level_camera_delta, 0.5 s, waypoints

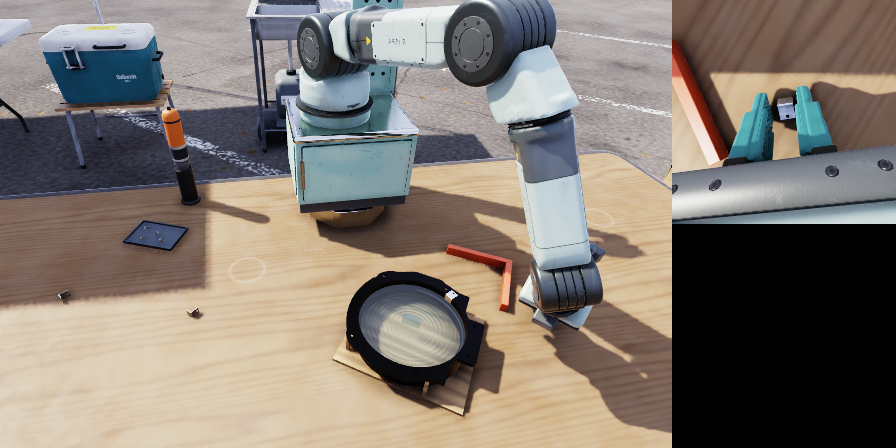R 399 570 480, 38 81 45, 77 0 -64, 25. Camera 591, 1 62 79, 100 -2 0

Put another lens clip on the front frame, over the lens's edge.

R500503500
